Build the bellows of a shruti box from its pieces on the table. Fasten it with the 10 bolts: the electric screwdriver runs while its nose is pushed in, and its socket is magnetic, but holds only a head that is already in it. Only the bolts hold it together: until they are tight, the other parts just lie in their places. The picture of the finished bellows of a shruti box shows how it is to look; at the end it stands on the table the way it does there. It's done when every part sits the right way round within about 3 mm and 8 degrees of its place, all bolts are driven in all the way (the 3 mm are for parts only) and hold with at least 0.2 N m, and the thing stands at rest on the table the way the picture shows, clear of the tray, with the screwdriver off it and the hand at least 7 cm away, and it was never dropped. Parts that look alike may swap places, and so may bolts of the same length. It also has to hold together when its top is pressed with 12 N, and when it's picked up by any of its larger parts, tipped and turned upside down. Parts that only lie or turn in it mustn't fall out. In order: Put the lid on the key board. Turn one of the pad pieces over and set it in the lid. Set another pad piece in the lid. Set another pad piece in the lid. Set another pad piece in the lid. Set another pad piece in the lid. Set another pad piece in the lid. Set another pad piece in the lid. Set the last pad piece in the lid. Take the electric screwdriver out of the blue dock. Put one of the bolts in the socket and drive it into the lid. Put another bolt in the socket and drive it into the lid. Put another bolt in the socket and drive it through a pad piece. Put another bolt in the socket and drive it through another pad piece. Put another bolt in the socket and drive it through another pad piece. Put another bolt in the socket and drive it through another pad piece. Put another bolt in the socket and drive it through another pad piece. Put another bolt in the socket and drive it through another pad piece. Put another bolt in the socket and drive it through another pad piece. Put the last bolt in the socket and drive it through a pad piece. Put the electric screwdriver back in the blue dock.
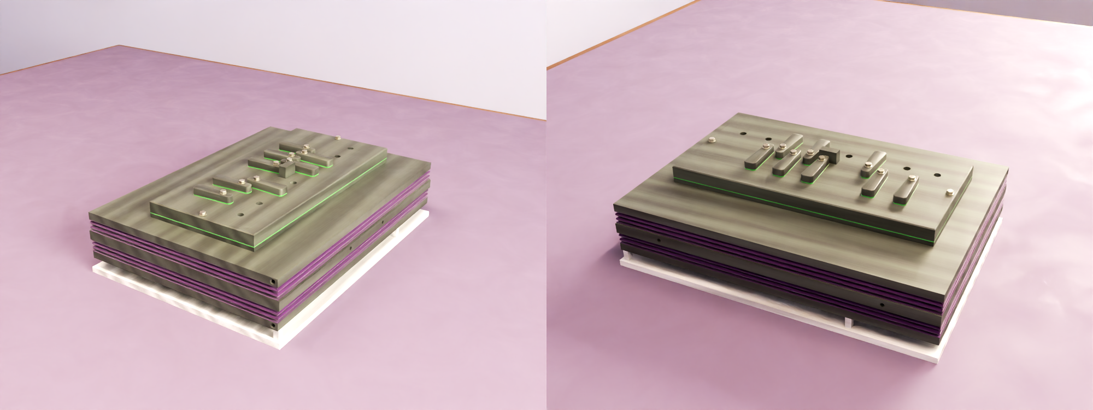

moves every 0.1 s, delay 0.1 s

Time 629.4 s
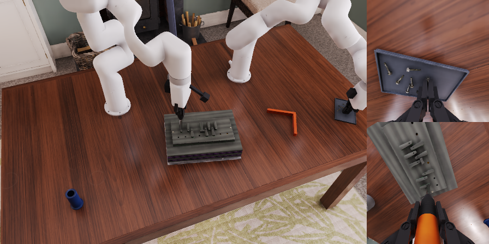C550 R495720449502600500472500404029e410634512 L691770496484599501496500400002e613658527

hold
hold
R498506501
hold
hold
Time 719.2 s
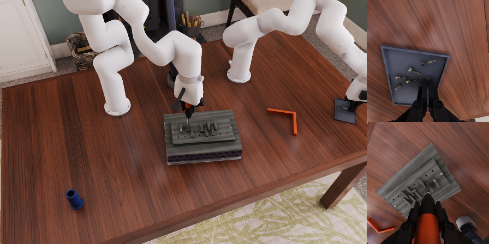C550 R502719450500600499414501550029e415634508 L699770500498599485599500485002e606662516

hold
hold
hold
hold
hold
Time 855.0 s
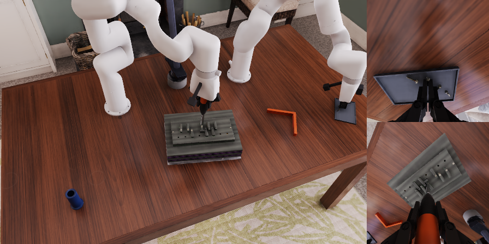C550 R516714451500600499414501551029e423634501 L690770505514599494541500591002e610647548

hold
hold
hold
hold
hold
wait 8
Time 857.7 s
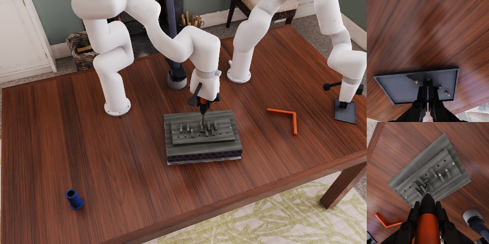C550 R516714451500600499414501551029e423634501 L690770505514599494541500591002e610647548

hold
hold
hold
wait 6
R501500499501500500500
R501502499
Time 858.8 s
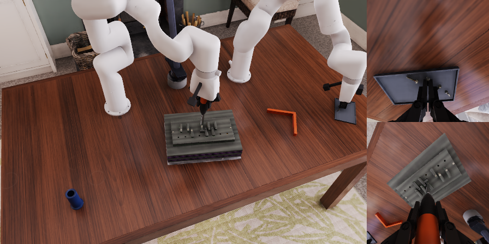C550 R516714451500600499414501551029e423634501 L690770505514599494541500591002e610647548

R500503499
R500503500
R500502500
R500502500
R500502500
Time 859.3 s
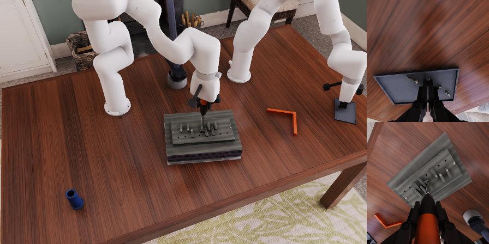C550 R516715451500600500414500551029e424634500 L690770505514599494541500591002e610647548

R500502500
R500502501
R500499500
hold
hold
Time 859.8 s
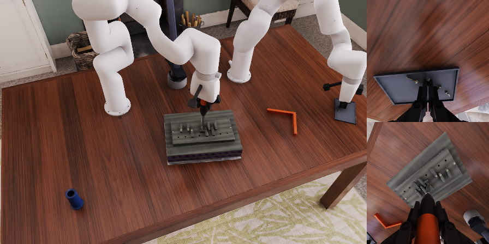C550 R516716451500600500414500551029e424634500 L690770505514599494541500591002e610647548

hold
hold
hold
R500500500
hold
hold
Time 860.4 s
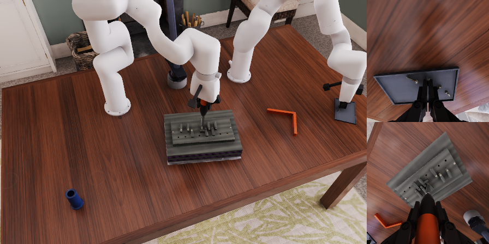C550 R517716451500600500414500551029e424634500 L690770505514599494541500591002e610647548

hold
hold
hold
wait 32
R500499500
R500497500
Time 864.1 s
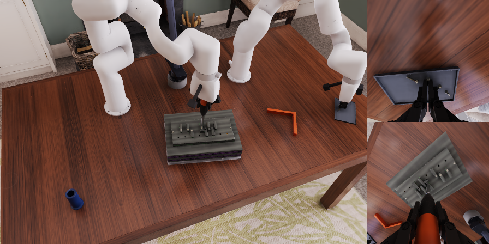C550 R516716451500600500414500551029e424634500 L690770505514599494541500591002e610647548

R500496500
R501496501499500500500
R500498502
R500500502
R500501500
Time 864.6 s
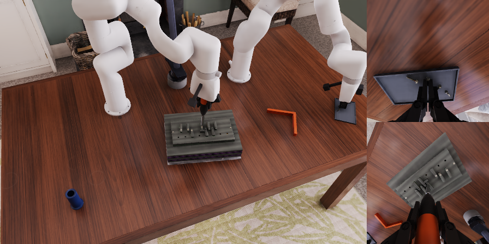C550 R516715451500600499414501551029e423634501 L690770505514599494541500591002e610647548

R500501499
R500502500
R500502500
R500502500
R500503500
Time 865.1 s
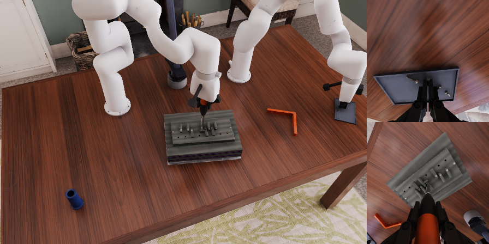C550 R516716451500600499414501551029e423634501 L690770505514599494541500591002e610647548

R500499500
hold
hold
hold
hold
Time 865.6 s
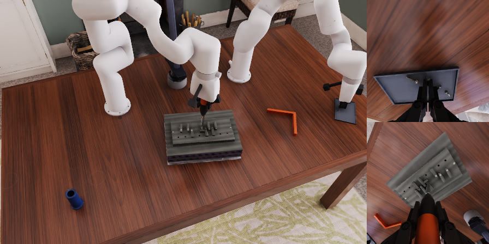C550 R516716451500600499414500551029e423634501 L690770505514599494541500591002e610647548

hold
R500500500
hold
hold
R500500499
hold
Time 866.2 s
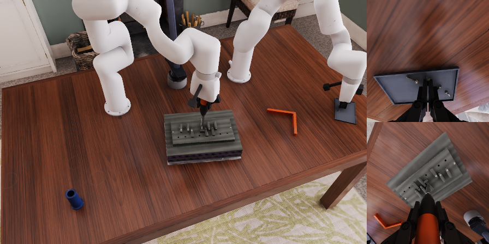C550 R516716451500600499414501551029e423634501 L690770505514599494541500591002e610647548

hold
hold
hold
hold
hold
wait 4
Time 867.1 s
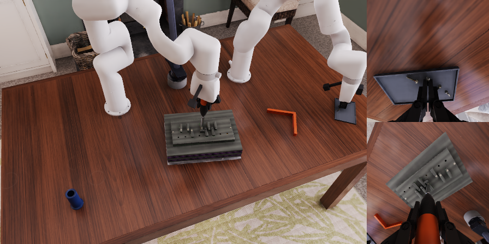C550 R517716451500600499414501551029e424634500 L690770505514599494541500591002e610647548

hold
hold
hold
hold
hold
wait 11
